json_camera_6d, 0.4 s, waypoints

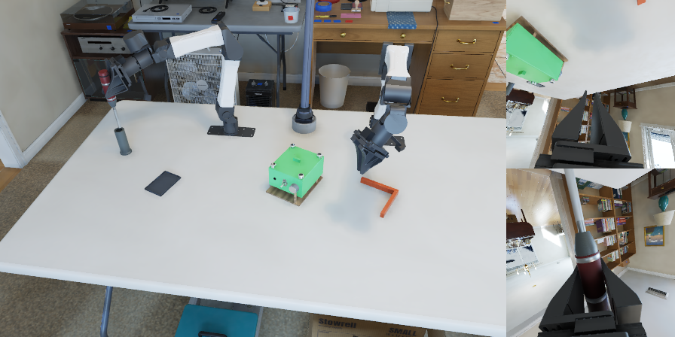R -511 -262 1435, -80 56 -22, 55 51 -66, 33. L 327 3 1230, -57 75 34, 33 58 -74, 14. Camera 979, -5 -77 -64
{"right": {"position": [-0.511, -0.262, 1.435], "rotation": [0.254, 0.651, 0.715, 0.546, 0.514, -0.662], "gripper": 0.033}, "left": {"position": [0.327, 0.003, 1.230], "rotation": [0.751, 0.310, 0.583, 0.333, 0.585, -0.740], "gripper": 0.014}}

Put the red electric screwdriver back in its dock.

{"right": {"position": [-0.534, -0.263, 1.487], "rotation": [0.287, 0.693, 0.661, 0.279, 0.599, -0.750], "gripper": 0.023}, "left": {"position": [0.327, 0.002, 1.229], "rotation": [0.755, 0.307, 0.579, 0.327, 0.589, -0.739], "gripper": 0.014}}
